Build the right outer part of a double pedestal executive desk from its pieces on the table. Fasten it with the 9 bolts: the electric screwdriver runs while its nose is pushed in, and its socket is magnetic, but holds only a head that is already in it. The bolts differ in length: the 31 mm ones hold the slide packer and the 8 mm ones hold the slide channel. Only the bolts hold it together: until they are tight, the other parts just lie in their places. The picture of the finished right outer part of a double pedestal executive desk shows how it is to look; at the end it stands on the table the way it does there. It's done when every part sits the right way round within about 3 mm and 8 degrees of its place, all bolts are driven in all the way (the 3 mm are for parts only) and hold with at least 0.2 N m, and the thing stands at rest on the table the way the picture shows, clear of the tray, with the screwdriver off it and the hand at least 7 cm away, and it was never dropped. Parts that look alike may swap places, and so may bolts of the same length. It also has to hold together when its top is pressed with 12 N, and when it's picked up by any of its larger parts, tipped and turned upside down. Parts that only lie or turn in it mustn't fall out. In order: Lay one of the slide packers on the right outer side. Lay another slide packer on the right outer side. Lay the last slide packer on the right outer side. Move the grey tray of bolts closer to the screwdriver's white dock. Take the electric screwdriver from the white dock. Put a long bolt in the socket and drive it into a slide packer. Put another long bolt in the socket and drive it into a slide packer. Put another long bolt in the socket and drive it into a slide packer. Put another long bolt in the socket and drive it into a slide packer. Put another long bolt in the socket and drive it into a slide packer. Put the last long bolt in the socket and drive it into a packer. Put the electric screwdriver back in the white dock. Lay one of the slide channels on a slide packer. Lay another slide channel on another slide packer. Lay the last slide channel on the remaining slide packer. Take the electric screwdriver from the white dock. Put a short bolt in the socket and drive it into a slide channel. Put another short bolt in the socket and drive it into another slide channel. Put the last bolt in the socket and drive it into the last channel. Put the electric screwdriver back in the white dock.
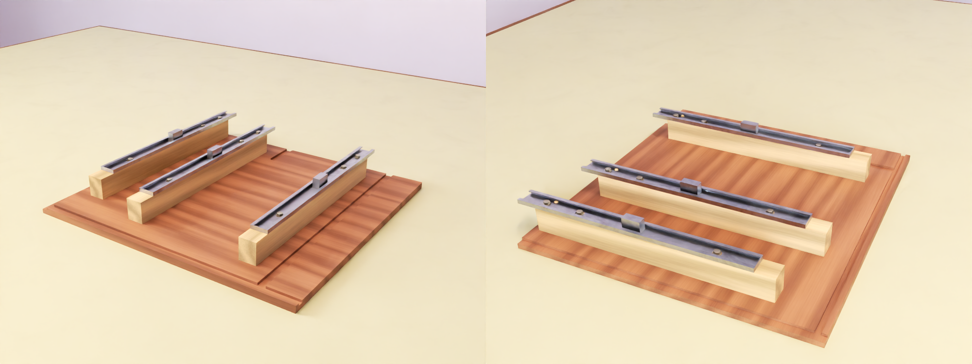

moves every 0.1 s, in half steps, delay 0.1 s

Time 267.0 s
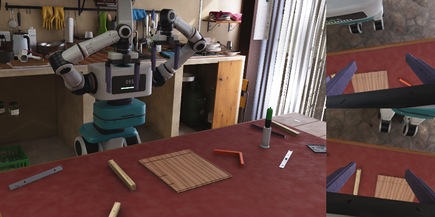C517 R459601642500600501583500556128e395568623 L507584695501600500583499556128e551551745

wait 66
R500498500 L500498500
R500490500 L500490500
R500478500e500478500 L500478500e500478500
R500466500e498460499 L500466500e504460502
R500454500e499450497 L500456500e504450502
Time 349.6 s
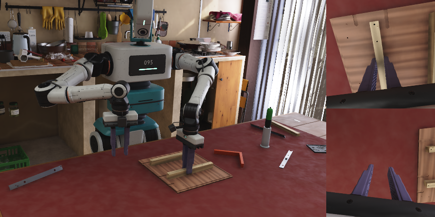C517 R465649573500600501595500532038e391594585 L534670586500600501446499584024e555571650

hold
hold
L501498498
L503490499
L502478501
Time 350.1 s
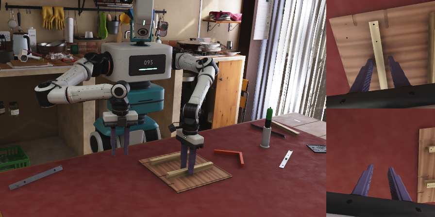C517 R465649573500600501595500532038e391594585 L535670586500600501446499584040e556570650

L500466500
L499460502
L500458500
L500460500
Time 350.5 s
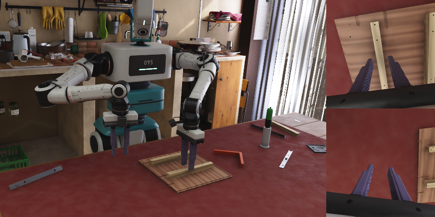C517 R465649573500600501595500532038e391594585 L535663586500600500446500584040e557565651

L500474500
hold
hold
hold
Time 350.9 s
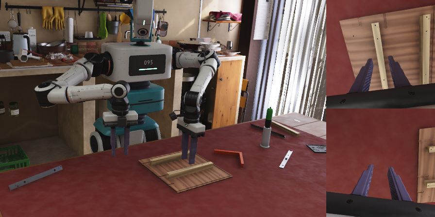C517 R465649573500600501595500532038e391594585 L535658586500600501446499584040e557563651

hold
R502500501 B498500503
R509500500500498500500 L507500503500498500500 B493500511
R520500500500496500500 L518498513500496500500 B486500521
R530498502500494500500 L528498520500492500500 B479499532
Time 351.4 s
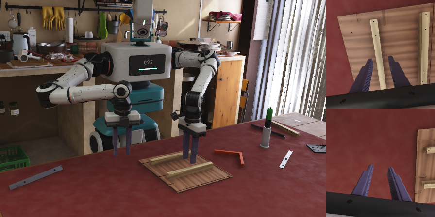C517 R469649575500600501593500536038e396594584 L539658592500600501442499581040e559562658

R537498506500490500500 L530500525500492500500 B472499542
R539500507500490500500 L531500527500492500500 B467499550
R536500508498492499500 L530498527500492500500 B462498558
R532498508498494499500 L526498525500492500500 B457497565
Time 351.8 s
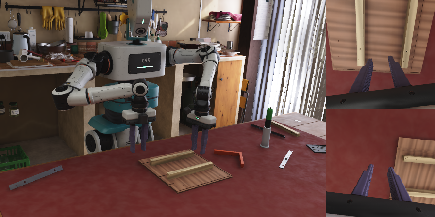C517 R487649591499600501583500555038e413596585 L551658621500600501426499567040e560560689

R527498508498494499500 L520500524500492500500 B454497570
R524500511500494500500 L516500523500494500500 B452497574
R519502511500494500500 L513500519500496500500 B450496577
R512500508 L508500512e503490508 B449496578
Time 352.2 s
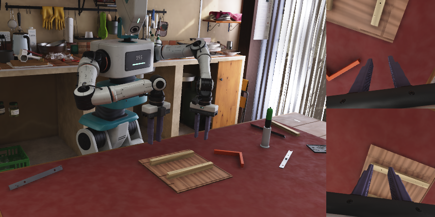C517 R501649617499600501565500576038e432597593 L555658664499600500411499545040e548559732

R506498505 L503498508500498500500 B450496577
R502500501 B451497575
R497500497 L500500496 B453497572
R493500492 L496500489502502501500 B456497567
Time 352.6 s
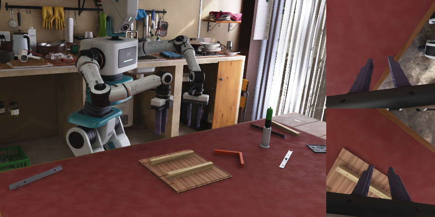C517 R505649645499600500546500589038e443597605 L546658703499600500402499522040e524557767

R491500487500502500500 L495500482502504501500 B460498561
R488502483500506500500 L496502476501506498500 B465498554
R485500480500506500500 L496502474501506498500 B471499546
R481500474500506500500 L495500467500506500500 B477499536
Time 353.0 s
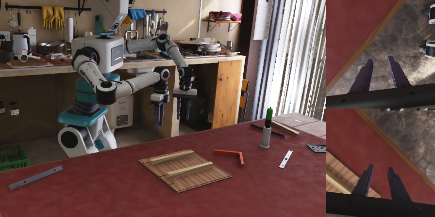C517 R501649661499600500533500594038e445596613 L533658724500600500400500509040e501559784

R477502472502508501500 L495500463500508500500 B483500526
R476502470502510501500 L497502459500508500500 B489500516
R477500468500510500500 L497500457500508500500 B497500507
R481502474500506500500 L496500465502508501500 B506500508
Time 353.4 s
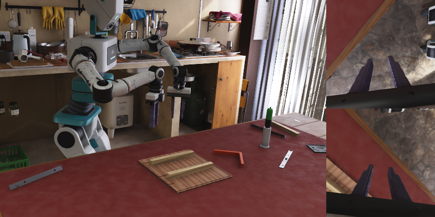C517 R495648661499600500534500594038e440594611 L528658724500600500400500509040e493561783

R494502489 L499502487 B515500518
R510500511499496502500 L504504515500496500500 B525501532
R523500528499492502500 L508502536498492499500 B534501543
R526502534500492500500 L504502544497490501500 B542502553
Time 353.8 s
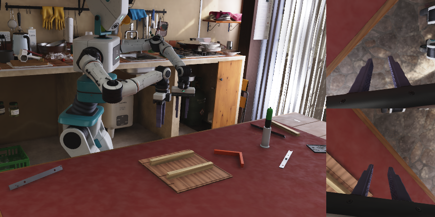C517 R512649670499600500524500597038e463595615 L539658736500600500400500499040e499561791

R523502532500492500500 L502502540499490502500 B548503562
R519500531500492500500 L499500537500492500500 B553504568
R514500526498492499500 L497500531500494500500 B556504572
R509500519498494499500 L495500522499496502500 B558504575
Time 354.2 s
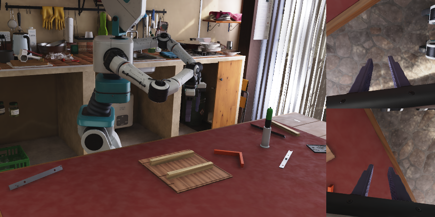C517 R550649701499600500497500600038e514596637 L558658772500600500404500473040e507559818

R503500512500496500500 L496500514499496502500 B558504575
L498500505 B557504573
R498498499 L499500497502500501500 B554503569
R497498492501502498500 L501500492502502501500 B549503563
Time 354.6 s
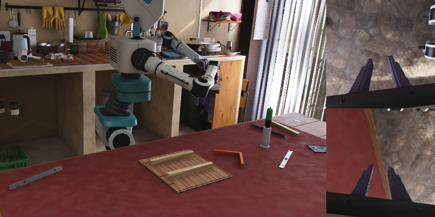C517 R580649738499600499473500596038e560596667 L571658809499600500413499450040e511559841

R497500483501506498500 L507500484500504500500 B542502554
R498500475500508500500 L513498477500506500500 B534502544
R497498468500508500500 L516498470501508498500 B526501533
R498498462500508500500 L519498467501510498500 B517500521
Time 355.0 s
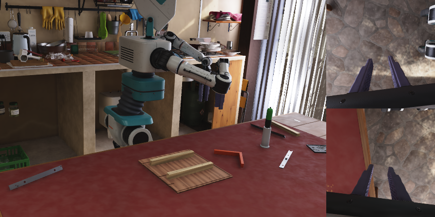C517 R594649758499600499465500594038e583596685 L578658827499600499418499442040e514560852

R499500458500510500500 L521498463500510500500 B507500509
R500500456502510501500 L523498460502510501500e522508462
R497498463503508499500 L518498466503508499500
R499500478 L513500482
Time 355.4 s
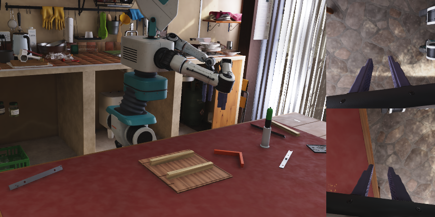C517 R595649752499600500470499595038e582594679 L583658822499600500415499447040e518562846

R501500492 L507502494500502500500
R501500498
hold
hold
R500500500499502502500 L500500500
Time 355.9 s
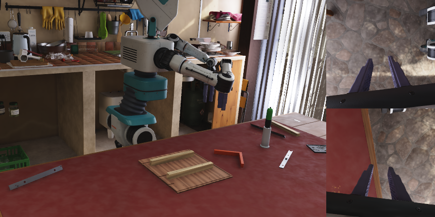C517 R595649751499600500470499595038e582593678 L584658821499600500415499448040e519563845

hold
R500500500500500500500
hold
hold
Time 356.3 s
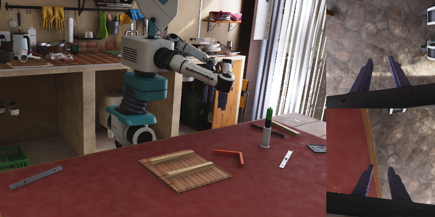C517 R595649751499600500471500596038e582593678 L584658821499600500415499448040e519563845

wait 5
L501500498 B501500498
R501500494 L503500493500502500500 B504500490
R499500482500504500500 L510500483500504500500 B509500480
R499502469500508500500 L517502473500506500500 B514500469
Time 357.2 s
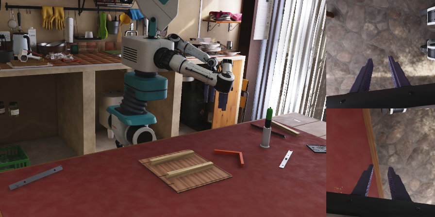C517 R596649746499600500475500597038e580593674 L588658817499600500413499451040e524563843

R497502463500508500500 L518502466500508500500 B519499459
R494500464500508500500 L514500465500510500500 B523499450
R493500466500508500500 L514500465500510500500 B527499443
R492500470502508501500 L512502468500508500500 B530498436
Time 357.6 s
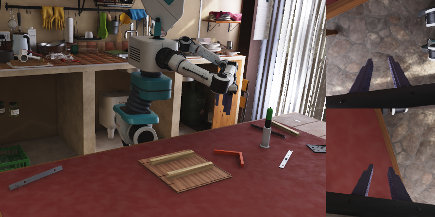C517 R600649725499600500496500600038e571590657 L607658796499600500404499471040e547566832

R492500474500508500500 L509502471500506500500 B532498430
R491500476499506502500 L505500474500506500500 B533498426
R490500482499504502500 L502498481 B534497424
R492500488500502500500 L499500487501502498500 B536497422
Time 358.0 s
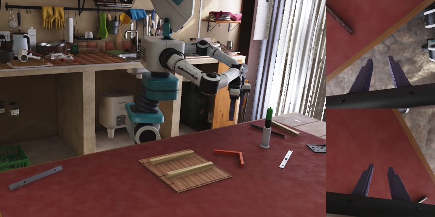C517 R600649699499600501523500597038e555587640 L626658766499600500400499498040e575568814

R495502491500502500500 L500502489 B536497422
L502500496500502500500 B535498424
R501500503 L501500503500500500500 B533498427
R506498507500498500500 L500500509 B531498432
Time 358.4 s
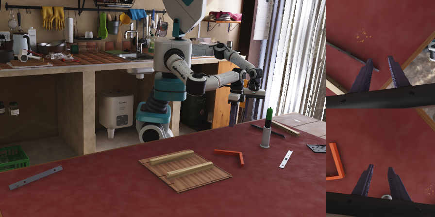C517 R597649676499600501546500589038e538587630 L638658735499600501402499522040e599569794

R510498507500496500500 L502500514500498500500 B528498438
R515500511500496500500 L507498519500496500500 B525499445
R518500515500494500500 L508500521498494499500 B521499452
R521500516500494500500 L510500526498492499500 B517499461
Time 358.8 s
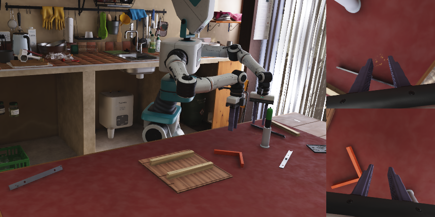C517 R595649663499600501558499582038e530589626 L644658715499600501407499536040e616567780

R525500518500494500500 L512498532500492500500 B513499472
R528500521500492500500 L513498534500492500500 B508500483
R531500523498490499500 L514500537500492500500 B504500492
R529498524498490499500 L514500537500492500500
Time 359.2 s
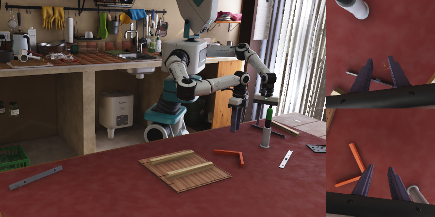C517 R599649662500600501558499582038e533592627 L648658713500600501407499536040e625565780

R522500519500494500500 L511498529500492500500
R515500511500496500500 L507500519
R509500504 L502500510500498500500
hold
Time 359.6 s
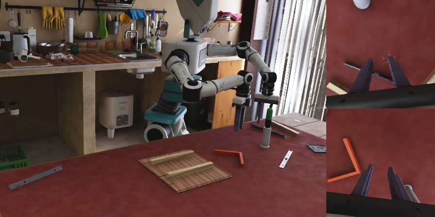C517 R602649664499600501554500584038e538594628 L649658718500600501405499532040e627563784

hold
R498500499
hold
hold
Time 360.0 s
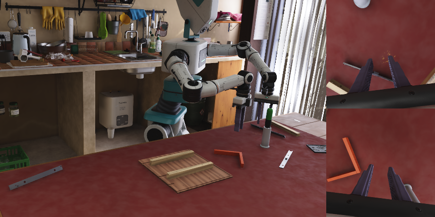C517 R602649664499600501555500584038e538594628 L649658718500600501405499532040e627563784

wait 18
L503500503498498499504
L514500513496492498500
L526502525495486498500
L536502536490480498500
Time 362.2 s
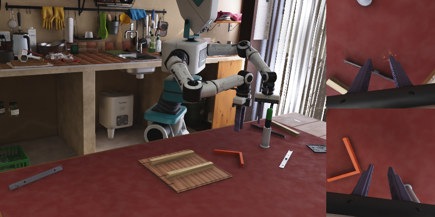C517 R602649664499600501555500584038e538594628 L652658721501600498404501526044e628562788

L543502546488476497500
L549502551486472496500
L553504553486472498500
L556504552486472498500
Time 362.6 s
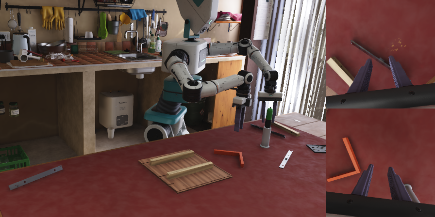C517 R602649664499600501555500584038e538594628 L663659732505599489400506506044e632561802

L554504551483470499500
L554502551483470499500
L554502551485472500500
L554502551485472500500
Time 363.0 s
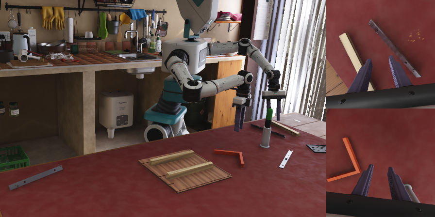C517 R602649664499600501555500584038e538594628 L675660743509597478402506483044e633562816

L552504550484472502500e498508552
L547508546484474502500
L542512539487478501500
L531516527491484500500
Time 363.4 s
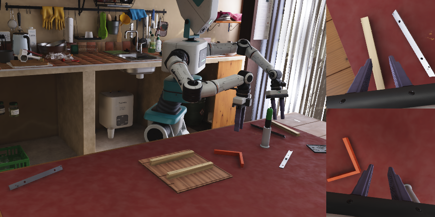C517 R602649664499600501555500584038e538593628 L685661753514594469407501464044e633565826

L520518518493490501500
L511518509496494500500
L505516504
L502512501
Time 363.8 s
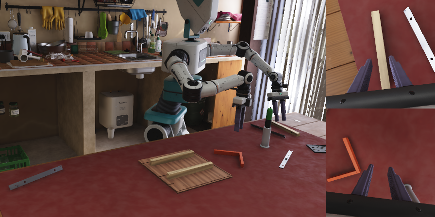C517 R602649664499600501555500584038e538594628 L688665755515593466409500459044e633569828

L501508498
hold
hold
hold
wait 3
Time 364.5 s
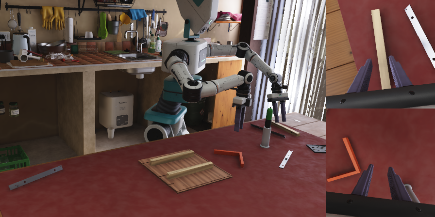C517 R602649664499600501555500584038e538594628 L688666755515593466409500459044e633569828

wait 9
L499504497
L497508492
L499514488
L501518487500498500500
L500520489
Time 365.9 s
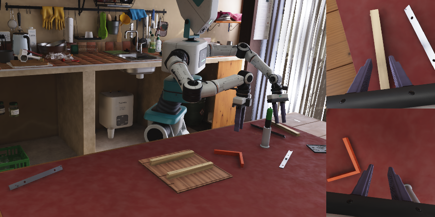C517 R602649664499600501555500584038e538594628 L688669754515593466409500459044e634571825

L502518495
L502514496
L501508498
L502504501
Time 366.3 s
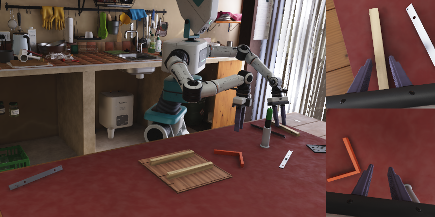C517 R602649664499600501555500584038e538594628 L688672752515593466409500458044e634573824

L502504501
hold
hold
L500500500500500500460
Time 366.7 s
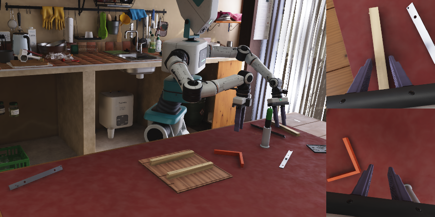C517 R602649664499600501555500584038e538594628 L688673752515593466409500458044e634574824

L500500500500500500460
L500500500500500500460
hold
hold
L500500500500500500476
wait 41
R500500500500500500504 L500498500
R501498503504506502500 L500490500
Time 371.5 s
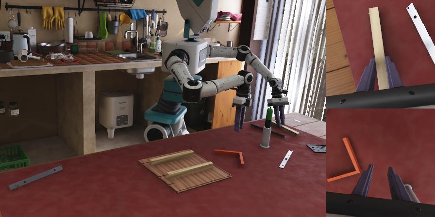C517 R602649664499600501555500584038e538594628 L688673752515593466409500458024e634574824

R503496508508512501500 L500476500
R504494515514520502500 L498458499501502498500
R504492520517524506500 L495444498501504498500
R505490518519526506500 L486442492502510496500
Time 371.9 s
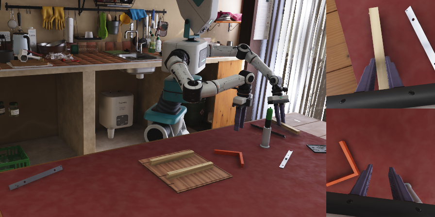C517 R603648667498600509564494577042e538594628 L688666752516593467409501459024e633568826

R507490519519528506500 L477446487501516492500
R507490519520530509500 L466458482504520486500
R506490520520530509500 L459470475506526483500e495470506
R506490520520528509500 L453478472507530484500
